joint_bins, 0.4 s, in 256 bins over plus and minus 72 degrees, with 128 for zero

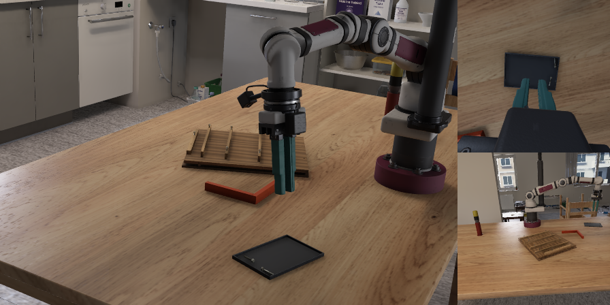R joints -76 65 31 -20 99 -117, 99 564 144, -16 6 -99, 32 95 0, 13. Camera -309 1556 567, 44 -84 -32, -87 -49 6

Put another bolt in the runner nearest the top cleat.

127 135 126 128 116 130 33
